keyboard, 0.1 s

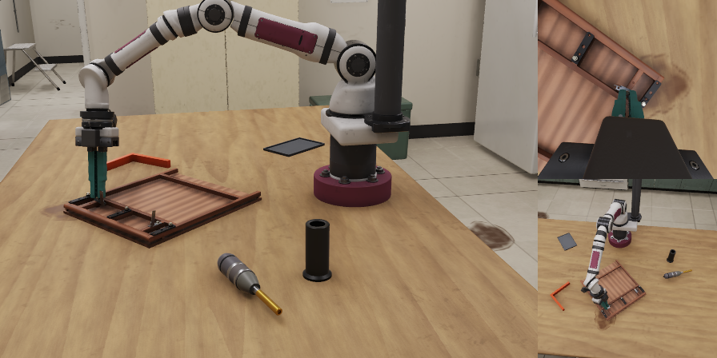R -372 458 1262, -4 97 -23, -98 1 19, 5. Camera 1254, -1 33 95, 100 2 0

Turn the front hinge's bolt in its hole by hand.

> x5
